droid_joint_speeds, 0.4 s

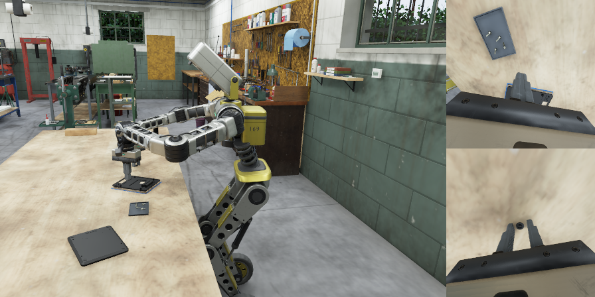R joints 73 33 -84 67 78 -81 -113, 546 -224 774, 0 0 -100, 54 84 0, 27. L joints 74 45 -72 91 79 -97 113, 489 239 874, 0 0 -100, 94 -35 0, 0. Torso joints 352. Base. Camera 171 1607 1395, -6 -96 -28, -100 6 2

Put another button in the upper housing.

[0.00, 0.00, 0.00, 0.00, 0.00, 0.00, 0.00, 0.85, 0.00, 0.00, 0.00, 0.00, 0.00, 0.00, 0.00, 1.00, 0.000, 0.000, 0.000, 0.000]
